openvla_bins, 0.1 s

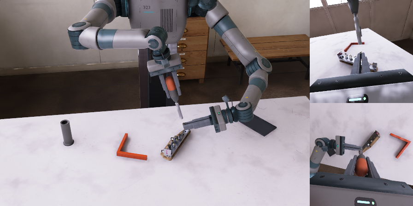R 77 -41 1432, 28 76 58, -96 25 13, 35. L 137 102 1532, -96 25 13, -4 -57 82, 4. Base. Camera 1032, -1 -82 -57

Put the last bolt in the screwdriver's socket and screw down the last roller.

128 129 129 128 128 128 50 128 128 128 128 128 128 0 128 128 128
